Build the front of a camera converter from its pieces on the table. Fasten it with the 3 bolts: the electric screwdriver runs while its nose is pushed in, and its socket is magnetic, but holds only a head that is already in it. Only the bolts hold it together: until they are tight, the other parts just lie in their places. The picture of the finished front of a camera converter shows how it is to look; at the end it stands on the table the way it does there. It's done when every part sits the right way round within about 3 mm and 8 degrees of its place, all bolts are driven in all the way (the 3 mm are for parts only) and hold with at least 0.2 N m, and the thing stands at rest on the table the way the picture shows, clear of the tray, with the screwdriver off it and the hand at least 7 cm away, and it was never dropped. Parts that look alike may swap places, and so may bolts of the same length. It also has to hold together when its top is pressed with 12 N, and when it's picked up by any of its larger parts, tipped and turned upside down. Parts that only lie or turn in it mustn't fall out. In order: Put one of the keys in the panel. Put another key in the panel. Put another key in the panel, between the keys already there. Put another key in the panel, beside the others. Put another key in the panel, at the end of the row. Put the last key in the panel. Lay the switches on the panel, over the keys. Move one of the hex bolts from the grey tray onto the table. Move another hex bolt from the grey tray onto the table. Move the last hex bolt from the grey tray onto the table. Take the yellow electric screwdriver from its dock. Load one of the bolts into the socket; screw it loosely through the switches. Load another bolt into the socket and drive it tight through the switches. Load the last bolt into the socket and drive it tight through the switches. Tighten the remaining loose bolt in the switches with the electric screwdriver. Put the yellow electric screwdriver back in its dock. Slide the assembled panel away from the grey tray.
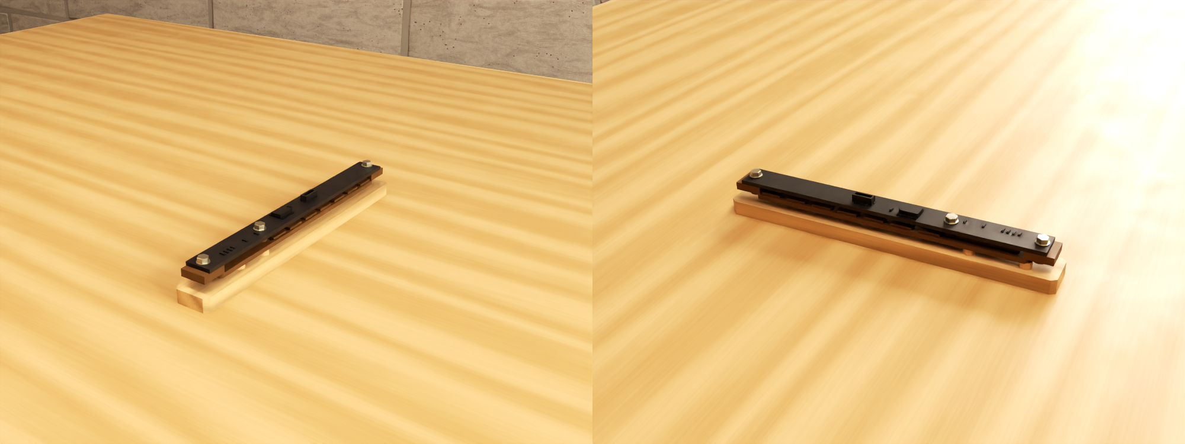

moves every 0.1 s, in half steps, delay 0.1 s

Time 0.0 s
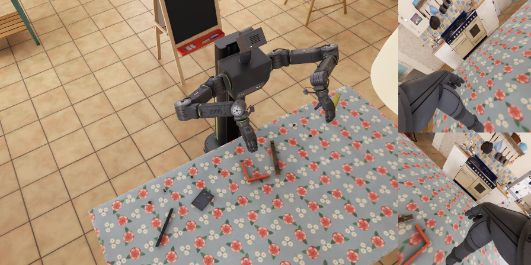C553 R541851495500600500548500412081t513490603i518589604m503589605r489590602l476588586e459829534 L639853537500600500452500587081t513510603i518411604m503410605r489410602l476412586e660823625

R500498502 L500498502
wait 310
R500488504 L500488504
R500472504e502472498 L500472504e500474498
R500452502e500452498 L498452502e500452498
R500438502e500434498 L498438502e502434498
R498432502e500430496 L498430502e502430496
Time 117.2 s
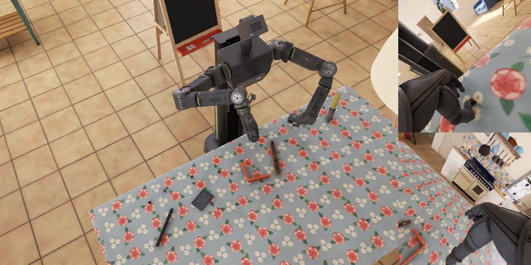C553 R541830495500600500548500412081t513490603i518589604m503589605r489590602l476588586e459808535 L622934588498600505550505414012t514478590i515443592m505464562r492466555l482468550e659845613

L496514512
L493506516
L491500518
L491494516
L492488514
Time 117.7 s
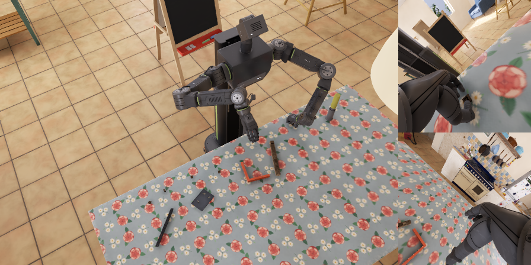C553 R541830495500600500548500412081t513490603i518589604m503589605r489590602l476588586e459808535 L621937590498600505547506412012t514478590i515443592m505464562r492466555l482468550e659847613

L492480508
L490476502
L488474490
L487474480
L489482480
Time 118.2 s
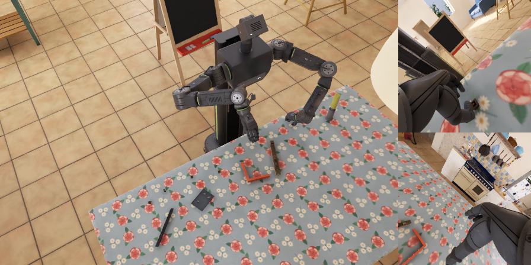C553 R541830495500600500548500412081t513490603i518589604m503589605r489590602l476588586e459808535 L619933591498600505547505412012t514478590i515443592m505464562r492466555l482468550e660845614

hold
L498496498
hold
hold
hold
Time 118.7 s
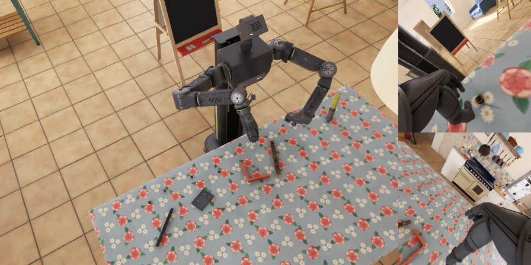C553 R541830495500600500548500413081t513490603i518589604m503589605r489590602l476588586e459808535 L618931588498600505547506412012t514478590i515443592m505464562r492466555l482468550e659844612

hold
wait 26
L506506502498496500500e500498498
L514518502498492500500
L520524505498490498500
L518526507498490498500
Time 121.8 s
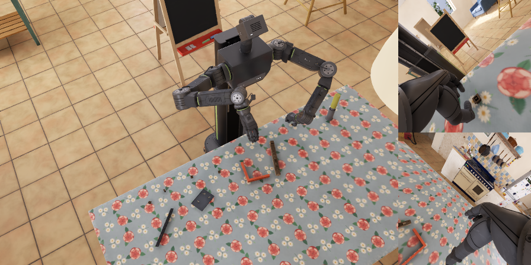C553 R541830495500600500548500412081t513490603i518589604m503589605r489590602l476588586e459808535 L619933588498600505550505413012t514478590i515443592m505464562r492466555l482468550e659844612

L514524506498492498500
L506522504
L502518502498498500500
L500518502
L500514502
